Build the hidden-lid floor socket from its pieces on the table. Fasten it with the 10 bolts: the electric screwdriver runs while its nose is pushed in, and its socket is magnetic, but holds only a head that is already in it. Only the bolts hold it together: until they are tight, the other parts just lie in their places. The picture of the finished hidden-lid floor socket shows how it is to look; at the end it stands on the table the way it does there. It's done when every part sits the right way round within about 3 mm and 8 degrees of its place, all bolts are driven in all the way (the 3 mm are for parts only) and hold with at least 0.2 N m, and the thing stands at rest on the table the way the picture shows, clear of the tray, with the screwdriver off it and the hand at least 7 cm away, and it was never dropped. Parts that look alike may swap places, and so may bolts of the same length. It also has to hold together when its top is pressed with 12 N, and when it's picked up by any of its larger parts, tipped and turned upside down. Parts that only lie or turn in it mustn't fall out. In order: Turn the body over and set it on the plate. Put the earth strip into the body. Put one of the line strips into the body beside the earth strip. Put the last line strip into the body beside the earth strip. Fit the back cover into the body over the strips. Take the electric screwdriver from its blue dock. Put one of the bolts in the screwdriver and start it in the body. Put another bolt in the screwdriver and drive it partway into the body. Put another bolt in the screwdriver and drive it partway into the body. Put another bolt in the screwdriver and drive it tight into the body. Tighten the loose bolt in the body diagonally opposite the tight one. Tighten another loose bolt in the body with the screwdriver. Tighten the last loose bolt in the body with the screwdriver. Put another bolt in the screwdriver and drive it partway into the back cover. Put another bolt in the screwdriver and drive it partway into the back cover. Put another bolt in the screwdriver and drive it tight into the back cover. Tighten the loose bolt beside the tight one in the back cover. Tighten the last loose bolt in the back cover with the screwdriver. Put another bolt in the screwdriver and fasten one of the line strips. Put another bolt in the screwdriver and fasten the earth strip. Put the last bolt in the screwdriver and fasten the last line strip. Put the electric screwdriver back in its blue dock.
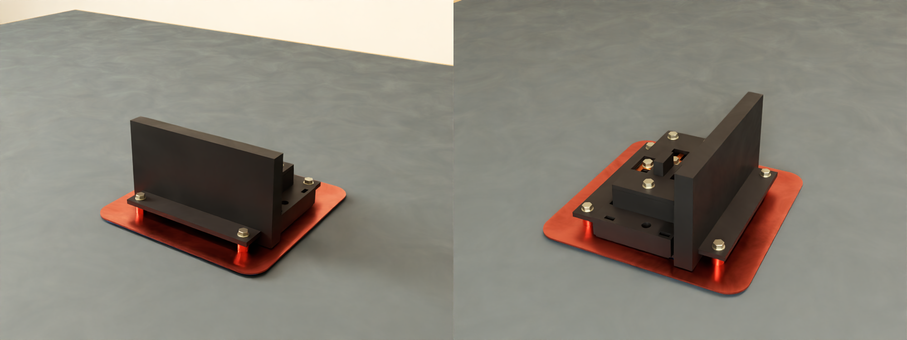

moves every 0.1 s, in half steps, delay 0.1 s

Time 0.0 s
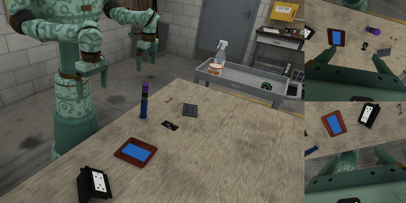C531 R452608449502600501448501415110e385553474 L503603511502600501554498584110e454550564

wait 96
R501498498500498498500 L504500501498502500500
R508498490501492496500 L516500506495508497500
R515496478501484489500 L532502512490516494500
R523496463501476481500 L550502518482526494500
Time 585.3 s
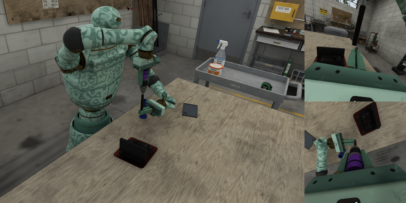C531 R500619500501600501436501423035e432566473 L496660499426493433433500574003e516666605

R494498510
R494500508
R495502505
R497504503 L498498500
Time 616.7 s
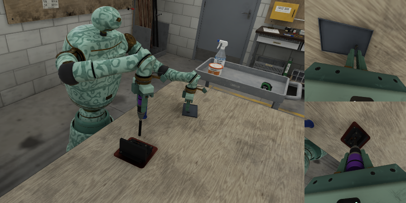C531 R498634464501600501547501412035e429594458 L571690559499600499480499402009e532652619

L498516500
L499514502
L499510502
L500506502
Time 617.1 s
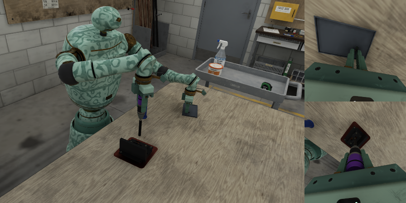C531 R498634464500600501547501412035e429594458 L571694559499600499481499402009e531654619

L500504500
hold
hold
L498500500500500500492
hold
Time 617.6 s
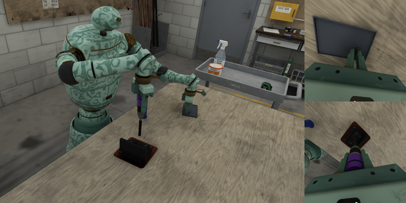C531 R498634464501600501547501412035e429594458 L571694559499600499482499402008e531654619

hold
hold
hold
hold
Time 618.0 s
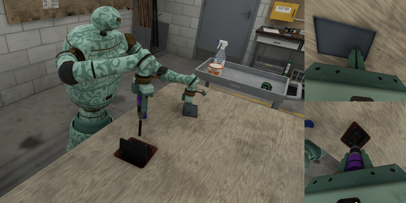C531 R498634464501600501547501412035e429594458 L571694559499600499482499402003e531654619

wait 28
R499496502500500500490 L498498500
R497494505500502500500 L498492500
R497492505500504500500 L498482500498496500500
R496490509500508500500 L493470496497488503500
R497490513500512500500 L484468488496476507500
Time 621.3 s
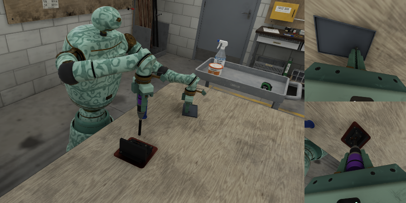C531 R498633465500600501546501411035e429593458 L571693559499600499483499402003e531654619

R500488515500514500500 L474472480491460515500
R500484516500516500500 L466478474489448521500
R499482521500520500500 L460482471490438525500
R498480523500524500500 L455486468491432529500e498502500
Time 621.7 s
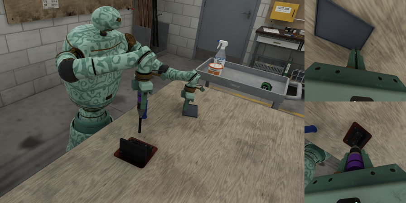C531 R498631468500600501536501407035e429591459 L566687554491599492511493401003e533651619

R498480525500526500500 L454486466492432533500
R499478527502528500500 L456484464494432534500
R500478531502530500500 L456484464499434535500
R500476531500530500500 L456484464500436539500
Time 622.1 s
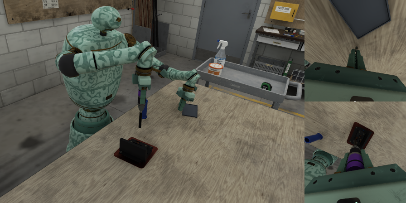C531 R498628474501600502517501402035e429586461 L558684547476594477560496420003e533651620

R500478531498530500500 L456484464503436543500
R500478531500530500500 L456484466506436546500
R499478529500530500500 L456484466508440547500e493510498
R499476529500530500500 L456484464511442549500
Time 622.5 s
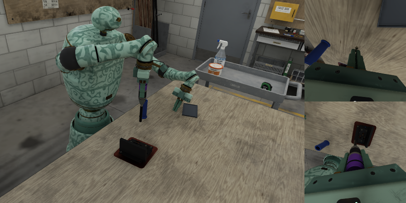C531 R498624480501600501494501400035e430580463 L549681540462586464588521457003e533652620

R502476531500530500500 L456484464513444550500
R502476531500530500500 L456482466515446552500
R500476531500530500500 L459482467518450553500
R498476532500530500500 L459482467518452555500
